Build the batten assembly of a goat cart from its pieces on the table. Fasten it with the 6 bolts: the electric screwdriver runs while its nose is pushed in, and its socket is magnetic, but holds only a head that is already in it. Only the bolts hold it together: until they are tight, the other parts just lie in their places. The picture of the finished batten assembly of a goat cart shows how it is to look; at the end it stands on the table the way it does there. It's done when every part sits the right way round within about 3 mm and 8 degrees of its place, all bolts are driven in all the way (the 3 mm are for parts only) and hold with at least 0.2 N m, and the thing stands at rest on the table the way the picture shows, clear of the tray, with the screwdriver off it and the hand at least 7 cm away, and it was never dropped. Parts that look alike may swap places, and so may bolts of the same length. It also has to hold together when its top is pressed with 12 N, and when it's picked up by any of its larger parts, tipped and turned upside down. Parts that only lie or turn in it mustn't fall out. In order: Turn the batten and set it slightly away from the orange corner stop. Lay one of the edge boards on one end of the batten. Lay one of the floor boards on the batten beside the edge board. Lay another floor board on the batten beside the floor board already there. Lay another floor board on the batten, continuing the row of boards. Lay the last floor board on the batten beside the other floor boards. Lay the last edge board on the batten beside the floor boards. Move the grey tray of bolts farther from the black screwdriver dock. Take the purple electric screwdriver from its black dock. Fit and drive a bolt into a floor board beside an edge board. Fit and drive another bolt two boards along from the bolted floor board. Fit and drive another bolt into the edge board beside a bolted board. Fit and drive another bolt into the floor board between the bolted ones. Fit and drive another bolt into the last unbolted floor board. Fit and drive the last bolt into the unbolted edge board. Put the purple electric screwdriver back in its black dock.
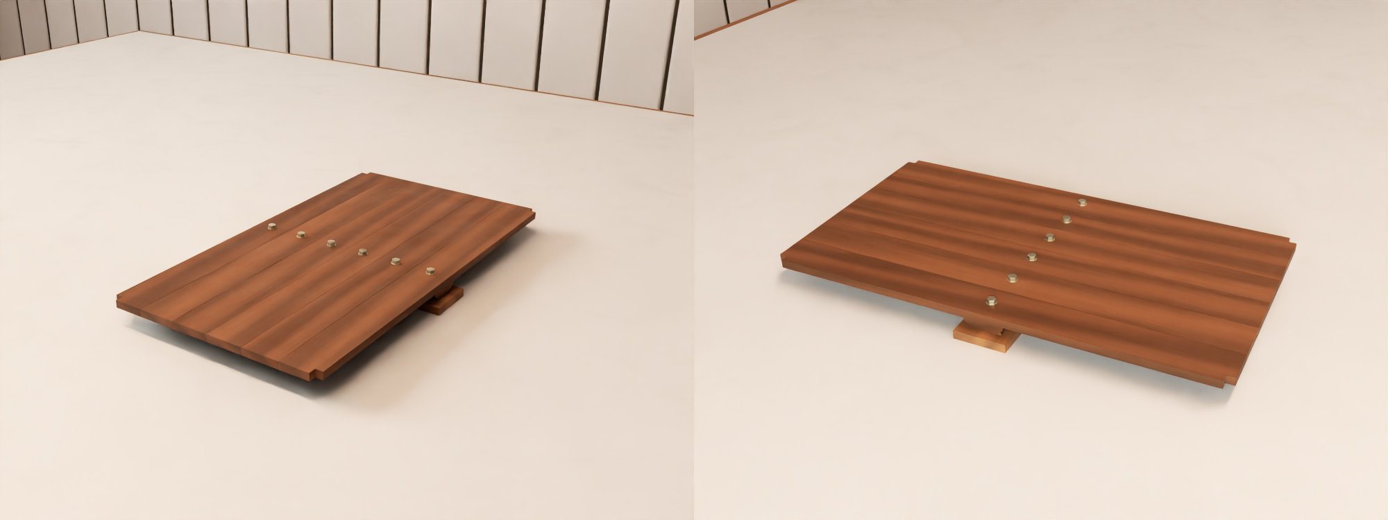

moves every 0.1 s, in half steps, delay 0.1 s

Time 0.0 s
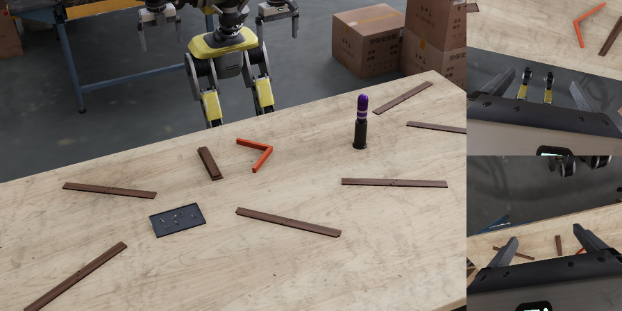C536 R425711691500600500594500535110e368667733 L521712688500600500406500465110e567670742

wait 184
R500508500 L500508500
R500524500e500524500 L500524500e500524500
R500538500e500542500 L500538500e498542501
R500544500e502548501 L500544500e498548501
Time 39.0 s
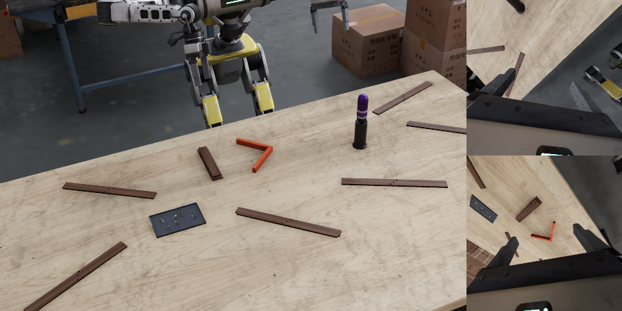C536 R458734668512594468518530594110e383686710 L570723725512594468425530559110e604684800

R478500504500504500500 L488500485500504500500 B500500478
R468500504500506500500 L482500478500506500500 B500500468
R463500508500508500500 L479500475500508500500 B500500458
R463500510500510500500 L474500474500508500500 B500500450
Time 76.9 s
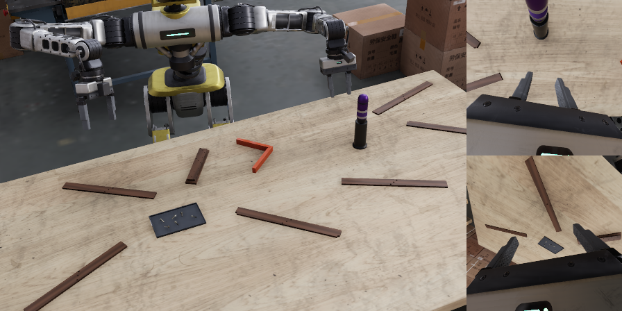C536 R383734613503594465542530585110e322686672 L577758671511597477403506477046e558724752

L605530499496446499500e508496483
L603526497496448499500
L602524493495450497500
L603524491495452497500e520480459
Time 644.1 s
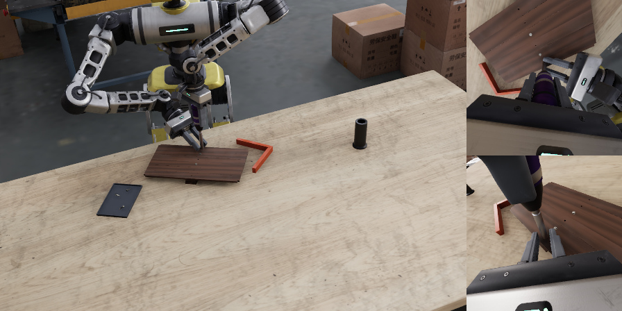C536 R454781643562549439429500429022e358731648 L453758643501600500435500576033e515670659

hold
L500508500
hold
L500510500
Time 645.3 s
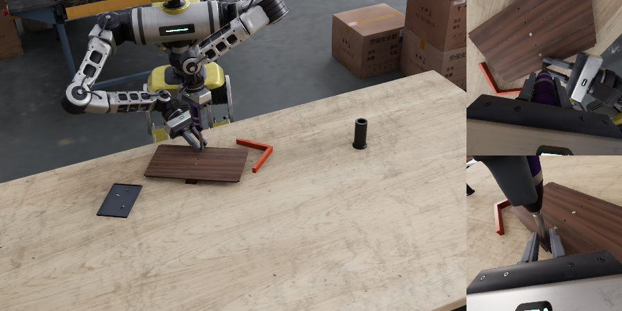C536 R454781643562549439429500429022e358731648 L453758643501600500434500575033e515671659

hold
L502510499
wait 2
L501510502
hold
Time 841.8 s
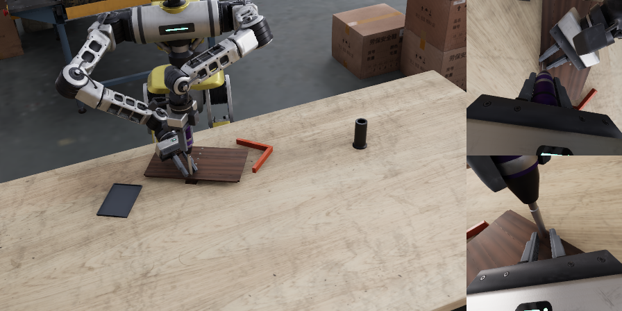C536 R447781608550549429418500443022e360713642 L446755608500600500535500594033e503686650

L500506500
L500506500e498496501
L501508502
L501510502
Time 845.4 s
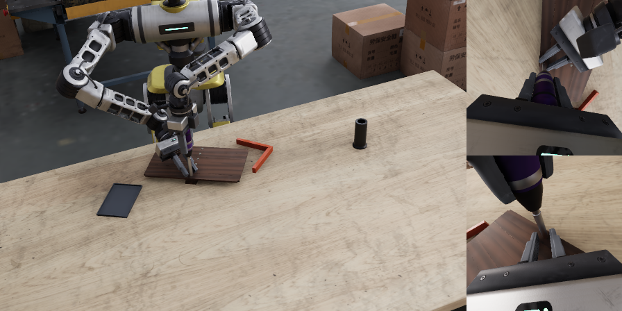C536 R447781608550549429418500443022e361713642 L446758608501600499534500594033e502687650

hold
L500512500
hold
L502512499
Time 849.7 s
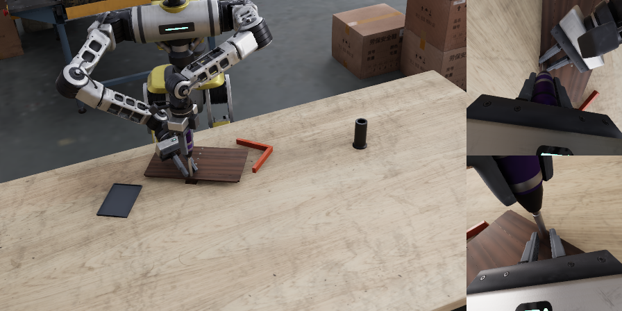C536 R447781608550549429418500443022e361713642 L446758608500600500534500594033e502687650

hold
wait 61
L500506500
L500500500
R498508501 L501492502
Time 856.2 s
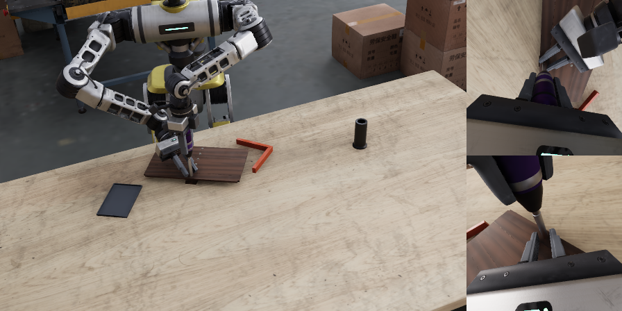C536 R447781608550549429418500443022e361713642 L446758608501600500534500594033e502687650

L501486502
L501470502
L501450502
R497500505 L500436500e500466508
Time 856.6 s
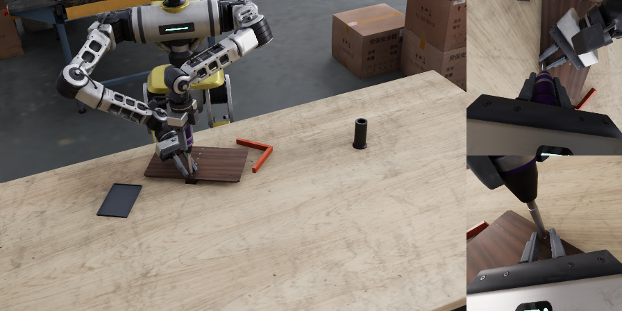C536 R447781608550549429418500443022e360713642 L446752608501600500535500594033e503684651

R494488510 L499426498
R483472523502502499500 L498420499
R468460535504504499505 L498416499e493462512
R454458535514514492500 L498428501
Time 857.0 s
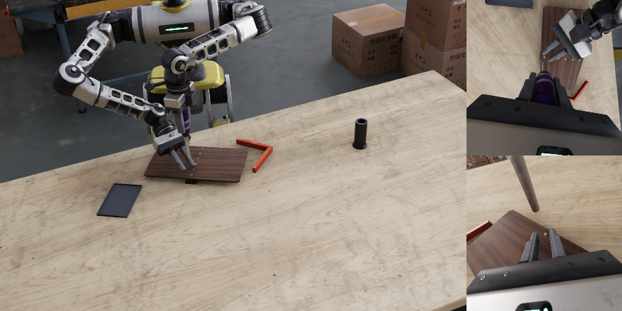C536 R443776613549551429417501444027e356709643 L446734608501600500534500594033e502676653

R441460526527528485500 L500448500
R438462517536538480500 L502472499
R440464510540542479500
R440466508542542478500
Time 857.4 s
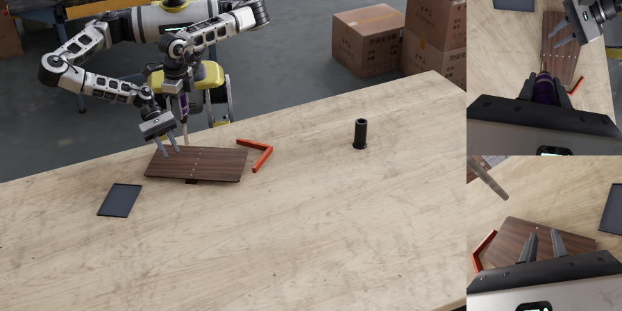C536 R430767617539562432408525470027e343702649 L446727608501600500535500594033e501673654

R440468508542542478504e449460532
R440468510542542478500 Le499496502
R442468509540542479503 L500500500
R441470512540542479500e452472546
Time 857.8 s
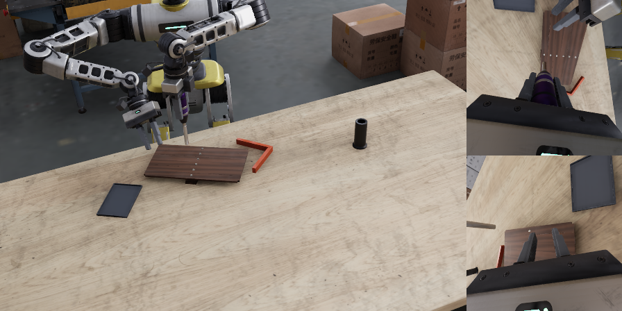C536 R416761619530576443411543511034e332696657 L446728608501600500535500594033e501673654

R443466511540542479500
R443470513542542478500
R443468511542542478504
R443466511540542479500
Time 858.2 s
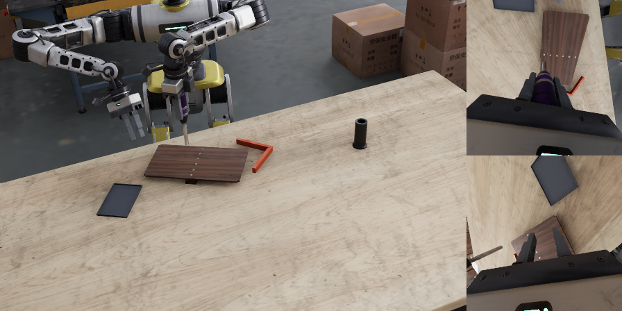C536 R403753622528587459429548552038e322691669 L446727608501600500535500594033e501672654

R443466513540542479503
R443466513542542478500
R446464514542542478500
R448464514542540478500
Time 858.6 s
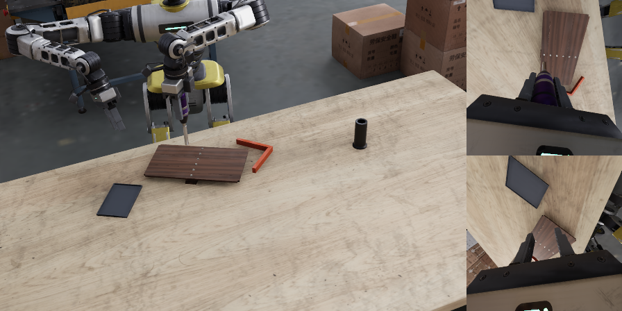C536 R391745625533592477459536584041e315692680 L446727608501600500535500594033e501672654

R447464510542540478504
R446464508540540481500
R447466510539540481500
R457470509533534483500
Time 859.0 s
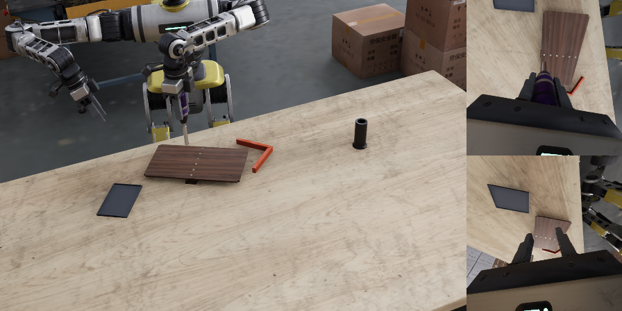C536 R379737627543590493492511599045e311694688 L446727608501600500535500594033e501672654

R471478506524524487500
R484488502513512494500
R494496502504504499504
hold
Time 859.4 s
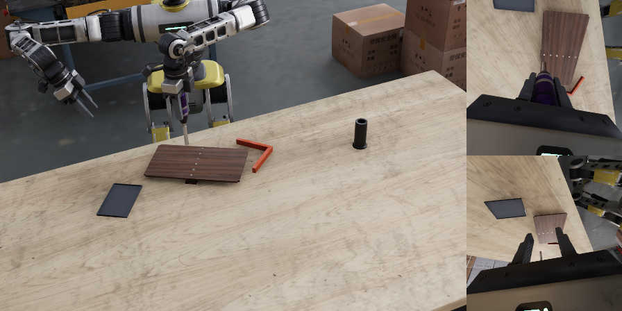C536 R375734628548587498504500600049e310695690 L446727608501600500535500594033e501672654

R500500500500500500497
hold
hold
hold
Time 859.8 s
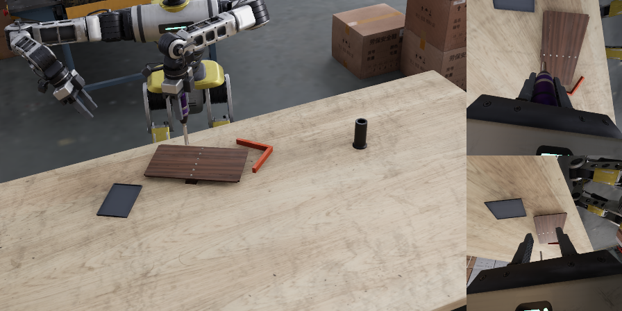C536 R375734628548587498504500600046e310695690 L446727608501600500535500594033e501672654

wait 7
L507498502
L522498506498500499500
L546496510
L571496516495498495500
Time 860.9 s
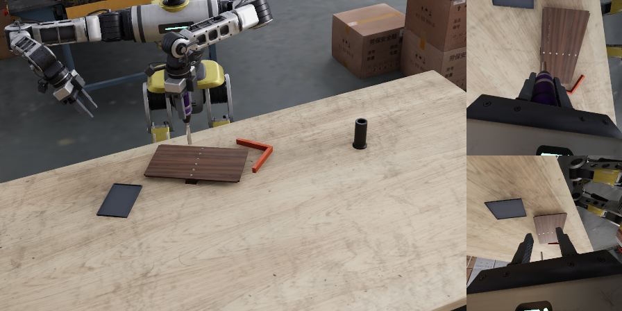C536 R375734628549587498504500600046e310695690 L451727609501600499534501594033e507672655

L589496522494498493500
L598498526494498493500e579488539
L600498525496498493500
L599498523497498495500
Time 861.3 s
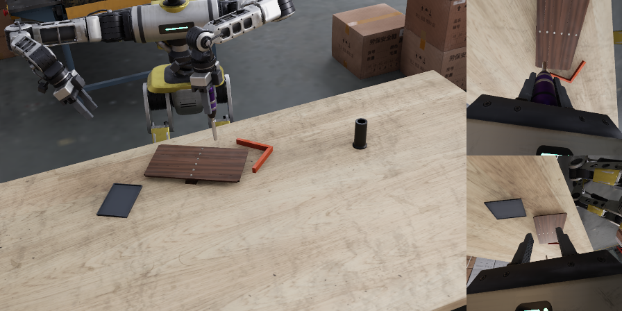C536 R375734628548587498504500600046e310695690 L472727614506600494533504594033e525670663

L601496523497498495500e573500549
L602496525497498495500
L598498527498498494500
L597500530e559512557
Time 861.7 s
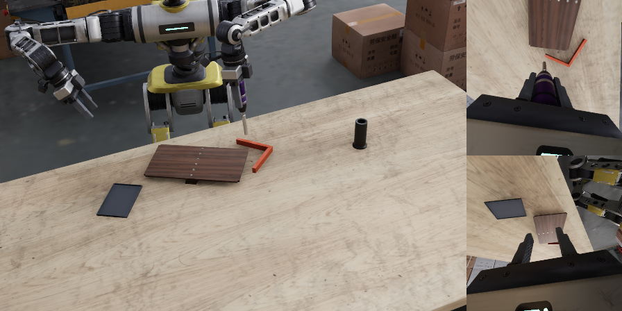C536 R375734628549587498504500600046e310695690 L495727619510599491532505595033e541671675

L595498529501498496500
L596496526
L598496526
L600496525e543522561
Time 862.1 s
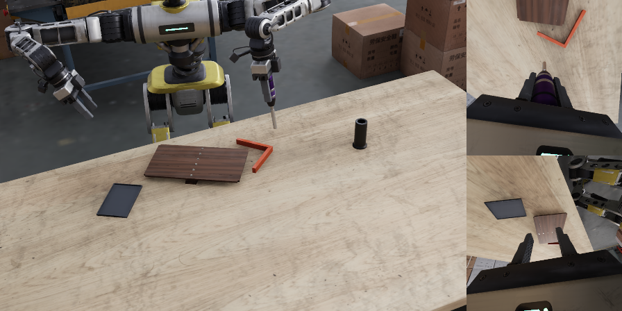C536 R375734628548587498504500600046e310695690 L516727625512599492531505595033e553676688

L598498526502500499500
L597498528
L597500528504500501500
L598498527505500503500
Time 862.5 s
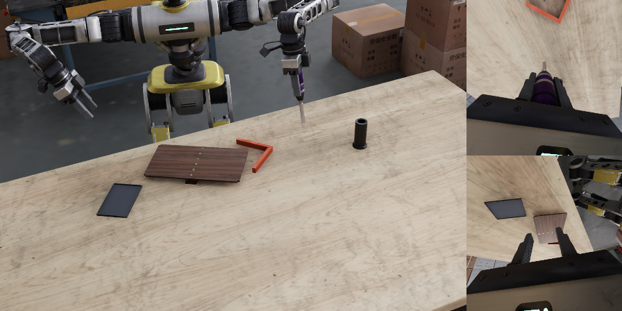C536 R375734628548587498504500600046e310695690 L538727631511599493531503595033e560683700

L598496527503500503500
L597496528503502505500e513518540
L596496526503502505500
L596498526503502505500
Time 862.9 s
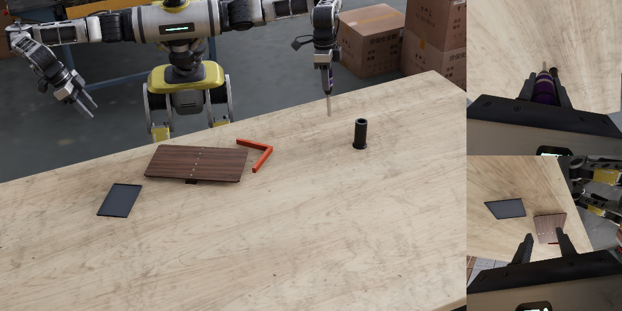C536 R375734628548587498504500600046e310695690 L560726637507600496532502595033e564688709

L594500525506502507500
L589502524504504507500
L574508520503504505500
L552518515
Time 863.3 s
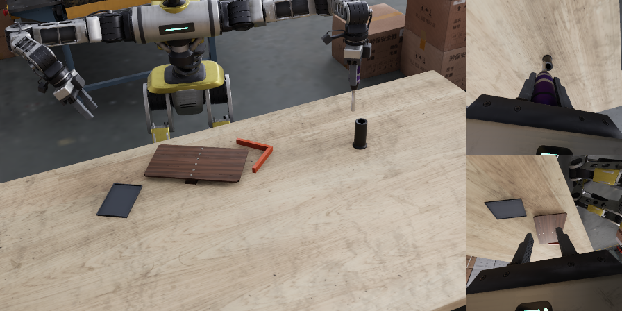C536 R375734628548587498504500600046e310695690 L580728642501600499534500594033e565690711

L529522507502500501500
L511518503
L502512499
L500510500
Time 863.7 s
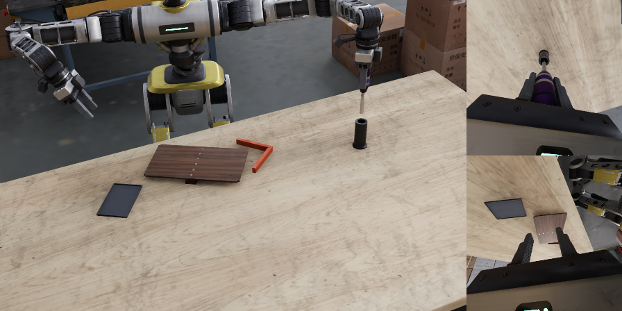C536 R375734628548587498504500600046e310695690 L584732643500600500534500594033e565691711

L498506501
hold
L499498498
hold
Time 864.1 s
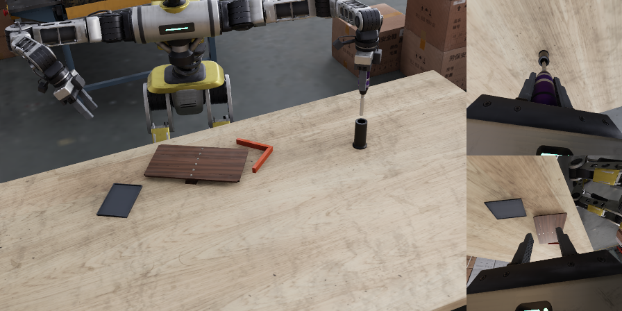C536 R375734628548587498504500600046e310695690 L584733643500600500534500594033e565692711

hold
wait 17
L500506500
L502518501
L502534501
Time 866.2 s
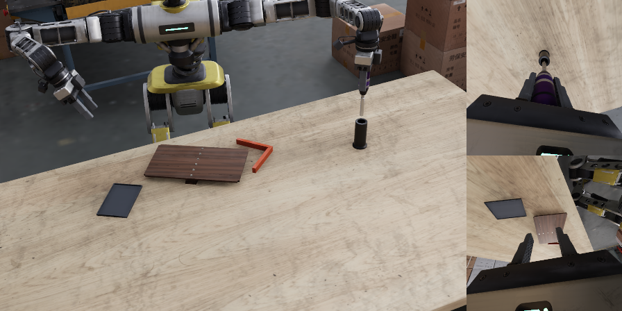C536 R375734628548587498504500600046e310695690 L584734643500600500534500594033e565692711

L500548500
L500556500
L500558500e502506508
L498556501
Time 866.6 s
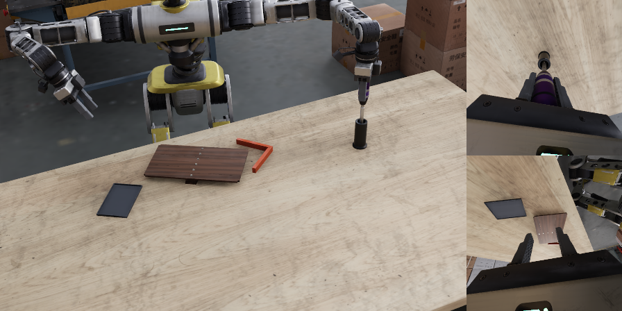C536 R375734628548587498504500600046e310695690 L584746643500600501534499594033e565695712

L498552501
L501540502
L501526502
L500516500
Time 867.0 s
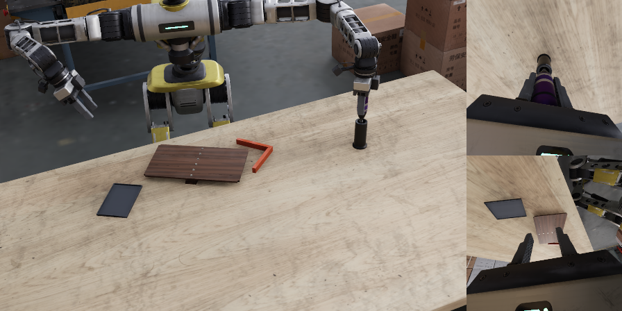C536 R375734628548587498504500600046e310694690 L584756643500600500534500594033e566696713

L500512500
L500512500
L501512502
L500510500
